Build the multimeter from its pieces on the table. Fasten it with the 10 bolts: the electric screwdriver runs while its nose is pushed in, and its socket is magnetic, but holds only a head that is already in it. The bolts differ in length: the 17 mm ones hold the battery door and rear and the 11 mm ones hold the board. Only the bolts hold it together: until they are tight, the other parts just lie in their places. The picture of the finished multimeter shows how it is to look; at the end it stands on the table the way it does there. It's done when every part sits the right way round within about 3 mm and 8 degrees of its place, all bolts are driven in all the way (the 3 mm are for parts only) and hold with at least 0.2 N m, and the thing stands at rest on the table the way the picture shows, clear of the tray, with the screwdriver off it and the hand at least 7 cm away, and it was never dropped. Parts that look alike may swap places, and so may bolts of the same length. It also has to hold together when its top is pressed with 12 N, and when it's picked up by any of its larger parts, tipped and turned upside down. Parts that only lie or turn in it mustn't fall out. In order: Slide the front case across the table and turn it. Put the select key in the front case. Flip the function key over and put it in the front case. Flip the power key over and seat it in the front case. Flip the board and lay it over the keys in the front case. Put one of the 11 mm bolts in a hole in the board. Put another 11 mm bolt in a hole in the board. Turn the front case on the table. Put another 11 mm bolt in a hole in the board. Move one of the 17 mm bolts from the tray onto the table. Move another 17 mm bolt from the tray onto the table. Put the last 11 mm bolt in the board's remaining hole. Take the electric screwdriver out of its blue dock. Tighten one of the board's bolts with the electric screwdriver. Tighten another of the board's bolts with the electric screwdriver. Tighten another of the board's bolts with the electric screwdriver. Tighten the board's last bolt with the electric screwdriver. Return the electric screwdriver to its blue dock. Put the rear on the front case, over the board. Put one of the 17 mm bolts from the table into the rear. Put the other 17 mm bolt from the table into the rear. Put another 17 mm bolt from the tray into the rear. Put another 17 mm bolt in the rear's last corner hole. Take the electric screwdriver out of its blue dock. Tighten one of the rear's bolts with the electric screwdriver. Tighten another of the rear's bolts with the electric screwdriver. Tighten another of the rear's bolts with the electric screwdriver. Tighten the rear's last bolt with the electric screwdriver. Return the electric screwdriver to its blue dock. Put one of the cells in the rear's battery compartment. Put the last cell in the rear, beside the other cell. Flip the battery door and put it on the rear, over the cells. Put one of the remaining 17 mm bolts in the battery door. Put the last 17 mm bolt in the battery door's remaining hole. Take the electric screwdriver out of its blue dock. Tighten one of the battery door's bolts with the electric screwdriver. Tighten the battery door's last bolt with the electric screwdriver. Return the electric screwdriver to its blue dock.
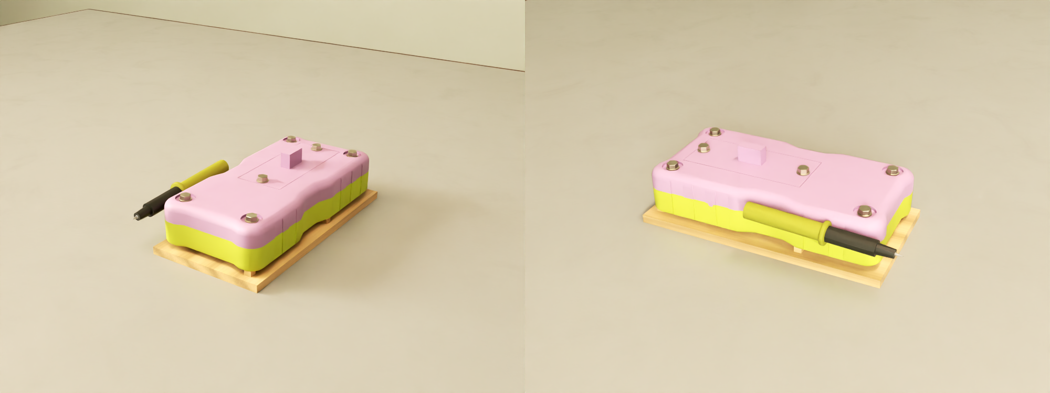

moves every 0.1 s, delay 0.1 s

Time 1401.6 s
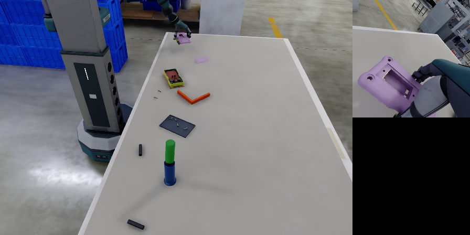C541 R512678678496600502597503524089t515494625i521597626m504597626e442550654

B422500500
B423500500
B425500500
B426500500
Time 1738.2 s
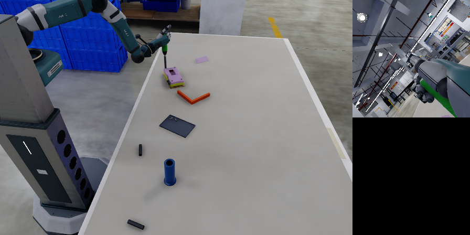C541 R488634595527483595593479469000t567594580i521538572m505536570e414574530

R501503499
hold
hold
hold
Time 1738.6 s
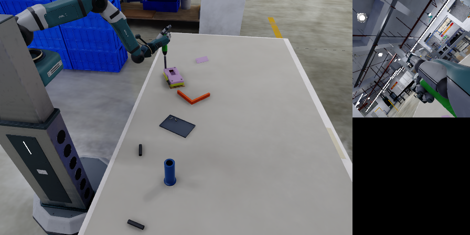C541 R488635595527483595593479469000t567594580i521538572m505536570e414575530

hold
hold
R500503500
hold
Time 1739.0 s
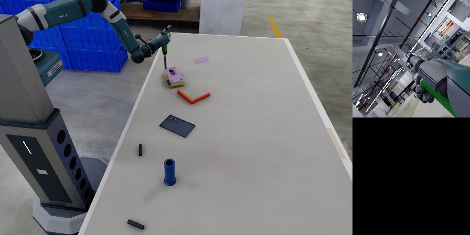C541 R488635595527483595593479469000t567594580i521538572m505536570e414575530

hold
R500503499
hold
R501504499
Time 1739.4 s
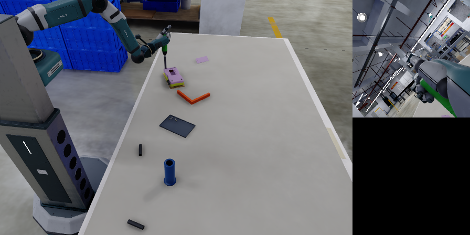C541 R487635595527483595593479469000t567594580i521538572m505536570e414575530

hold
R501504499
hold
R501504498
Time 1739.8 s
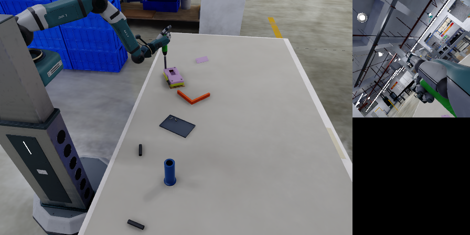C541 R488635595527483595593479469000t567594580i521538572m505536570e414575530

R501504498
R501505499
R500505499
R500505499
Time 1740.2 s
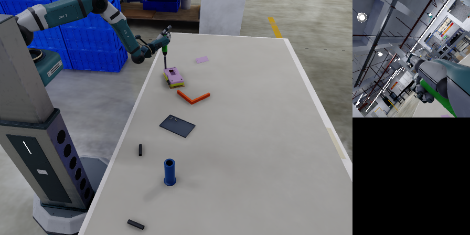C541 R488635595527483595593479469000t567594580i521538572m505536570e414575530

hold
R501505499
hold
R500506498
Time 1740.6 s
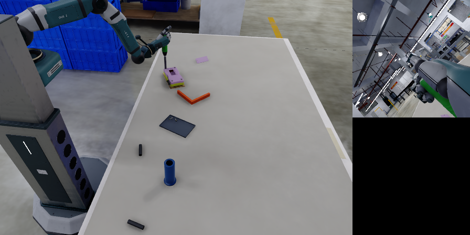C541 R488636595527484595593479469000t567594580i521538572m505536570e414576530

hold
hold
R501506499
hold
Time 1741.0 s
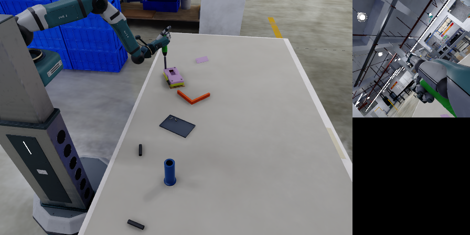C541 R487636595527484595593479469000t567594580i521538572m505536570e414576530

R501507498
hold
R501507498
hold
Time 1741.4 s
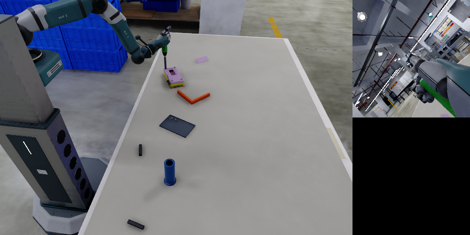C541 R487636595527484595593479469000t567594580i521538572m505536570e414576530

R501507498
hold
hold
hold
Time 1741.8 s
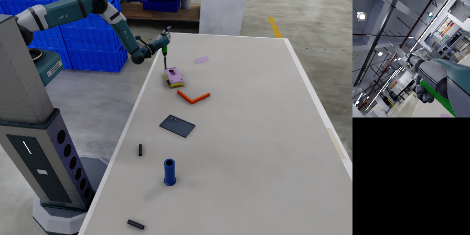C541 R487636595527484595593479470000t567594580i522538572m505536570e414576530

hold
hold
hold
Ri501502493m500504491
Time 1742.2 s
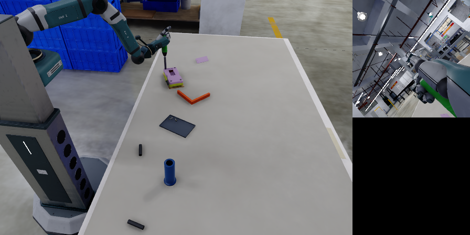C541 R487636596527484595593479470000t567594580i522537572m505535569e414576530

hold
Ri500502493m500504492
Ri500502493m500505491
hold
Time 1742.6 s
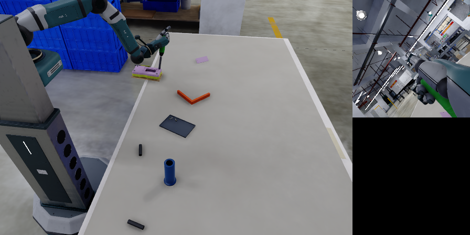C541 R487637596527485595593480470000t567594580i522537570m506532567e414576531

hold
hold
Ri500501494
Rm500505492
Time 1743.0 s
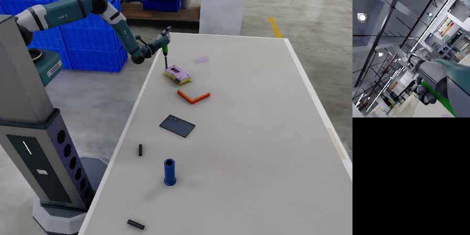C541 R487636596527484595593478470000t566595580i521536568m505532565e414576530

Ri501502494m500505492
Ri501502494m501505492
Ri501502494
hold
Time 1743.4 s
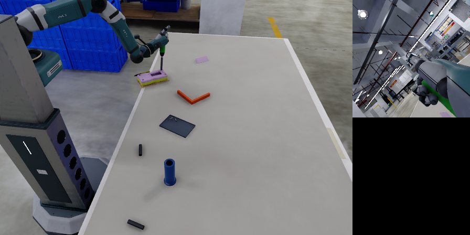C541 R486637597527486595593479471000t566595580i522534566m506529562e413575531

Ri500502494
Rm498507490
hold
hold
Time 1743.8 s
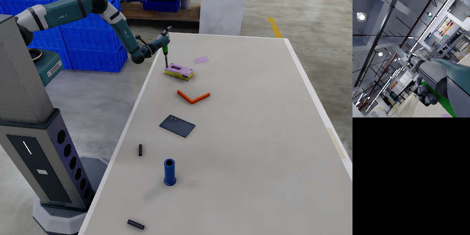C541 R488636595527483595593479470000t565595580i522534564m505530562e414576530

hold
hold
hold
hold
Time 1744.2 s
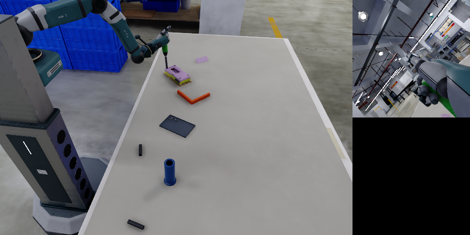C541 R487636596527485595593478470000t565595580i521534565m505531561e414576531

R503507496
R502504496
R503501493505500501500
R505499484510500503500
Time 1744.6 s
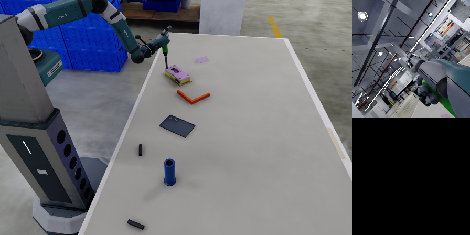C541 R487636596527484595593479470000t565595580i521534565m505531561e414575530

R508499475514500504500
R510501470517499505500
R510502467519499505500
R509504466519498505500
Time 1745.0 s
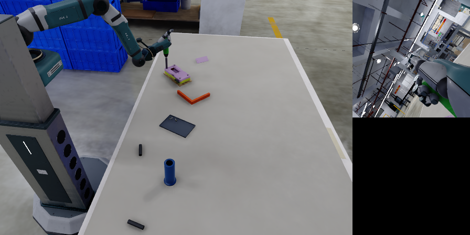C541 R490634588528471591594488467000t565595580i521534565m505531561e416577528

R509506465519498505500
R509508467519498504500
R508508472516498503500
R505504484
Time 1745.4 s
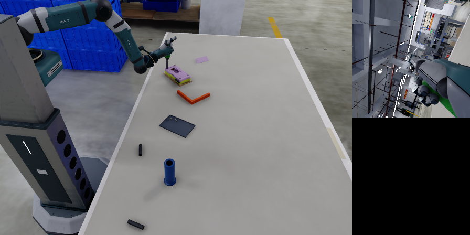C541 R493634573528448581595503469000t565595580i521534564m505531561e419581523

R503500493504499501500
R501498497
R501494500500500500500
R499487505497501499500
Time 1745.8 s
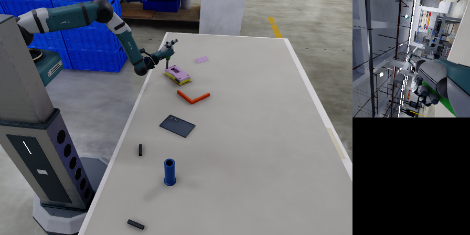C541 R494634570528445578595506470000t565595580i521534564m505531561e420583522

R497482512493501498500
R493485520488502498500
R492490526485502497500
R491492529484502496500
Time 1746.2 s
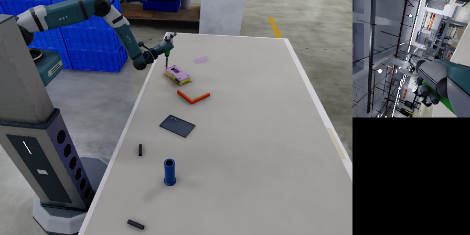C541 R492628577528454584595500468000t565595580i521534564m505531560e419576523

R491492530484501495500
R491492530483501495500
R492492528484501496500
R493493524486500497500
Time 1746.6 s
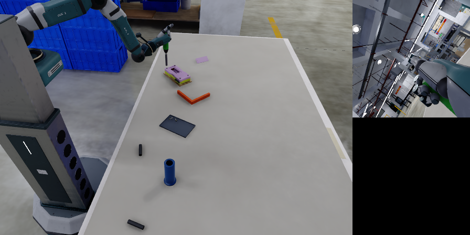C541 R489626589528472592594486468000t565595580i521534564m505531560e415570527

R495495518490500497500
R497498509
hold
R499499501499500500500
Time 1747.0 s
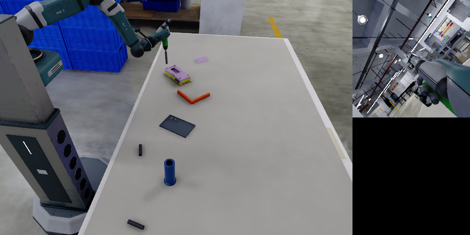C541 R488625595527482594593480469000t565595580i521534564m505531560e413567529

hold
hold
hold
R500500496501500500500
R501503487506500501500
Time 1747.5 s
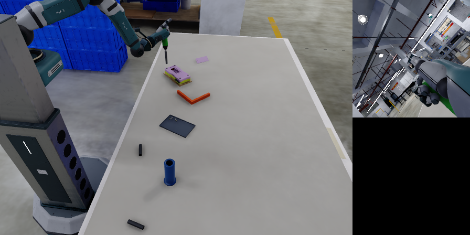C541 R488625595527482594593479469000t565595580i521534564m505531560e412566529

R501506479510500501500
R502508476511500501500
R502506479510500500500
R501503488
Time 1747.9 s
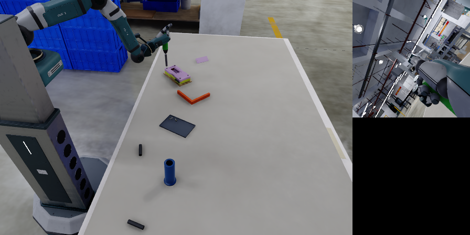C541 R488627586528470591593485467000t565595580i521534564m505531560e415570527

R500500496
hold
hold
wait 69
R500501502
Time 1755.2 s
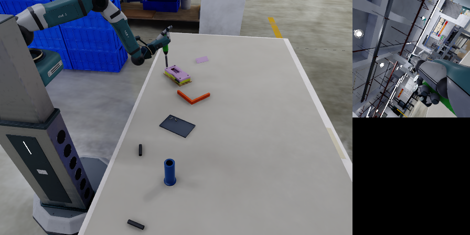C541 R489627584528466590593486466000t565595580i521534564m505531560e416572526

R502503504500499501500
R504506506499499502500
R504506507499499502500
R503505506
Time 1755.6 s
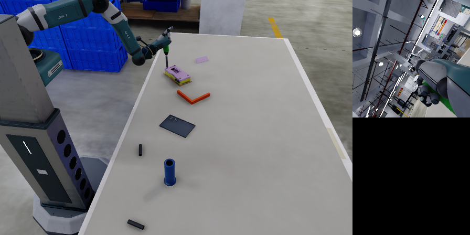C541 R490629586527467590593487467000t565595580i521534564m505531560e416574527

R502504503499500501500
R501503501
hold
R499501500
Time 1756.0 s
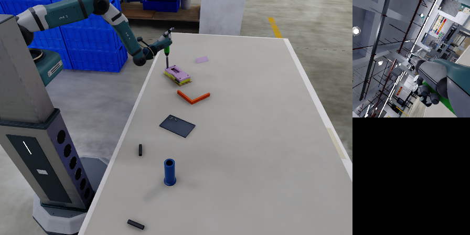C541 R491631587527467591594488467000t565595580i521534564m505531560e416576527

R499500501
R499500502
R499500503
hold
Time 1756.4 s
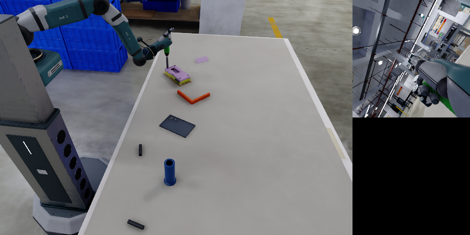C541 R491631588527468591594488467000t565595580i521534564m505531560e416576527

R499499502500500500500
R499499502
R500500503
R500500503
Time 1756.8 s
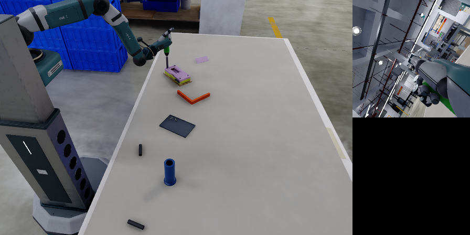C541 R490631588527467591594488468000t565595580i521534564m505531560e416577528

R499500503
R499501505498500500500
R499501509495500500500
R499502513492500500500
